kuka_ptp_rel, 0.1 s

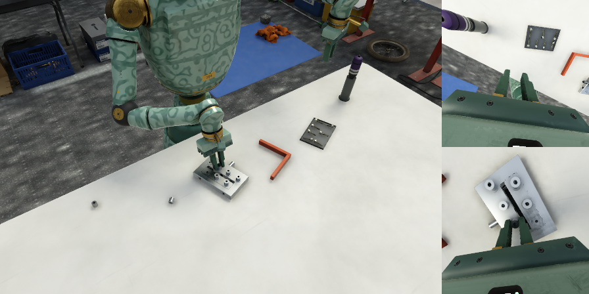R joints 30 25 -44 106 62 -116 85, 452 -151 38, 25 0 -97, 0 -100 0, 16. L joints 58 69 -40 119 138 -139 113, 400 361 267, 0 0 -100, 30 -95 -1, 24. Torso joints 333. Base. Camera 1048 -539 911, -56 37 -74, 55 83 0

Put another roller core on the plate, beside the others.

R: PTP_REL {A1 -0.01, A2 0.05, A3 0.04, A4 0.07, A5 0.06, A6 -0.05, A7 0.02}
R: GRIP(30.2)
